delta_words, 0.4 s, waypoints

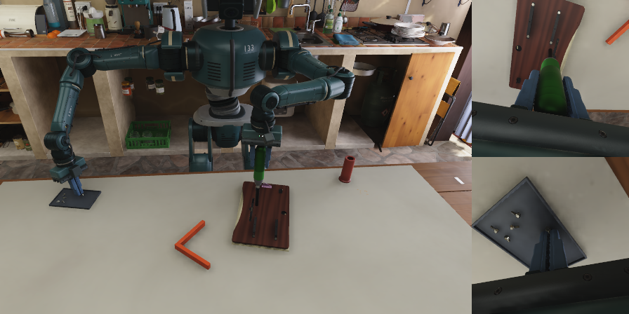R -563 767 910, 12 99 -7, 47 1 88, 2. L 85 547 798, 0 100 0, -99 0 11, 33. Base. Camera 1543, 1 55 83, 100 -2 0

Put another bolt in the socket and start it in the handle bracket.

R up 8 tipaway 0 close 2 L left 8 up 4 away 3 close 32 B500500500
